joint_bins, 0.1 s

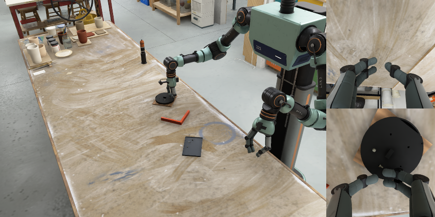R joints 6 36 83 38 -90 97, 447 -458 31, 1 4 -100, -19 -98 -4, 8, tips 0 -13 129, 12 12 130, -12 12 130. L joints 11 31 120 26 -107 -67, 500 359 226, 36 10 -93, -18 98 4, 17, tips 0 18 146, 12 -16 146, -12 -16 146. Torso joints 752. Base. Camera 1219 1045 1108, -35 -75 -57, -89 46 -6

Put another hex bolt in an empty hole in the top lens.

127 129 129 130 129 125 16 128 128 128 128 128 128 128 128 128 128 128 128 128 128 128 35 128 128 128 128 128 128 128 128 128 128 128 128 128
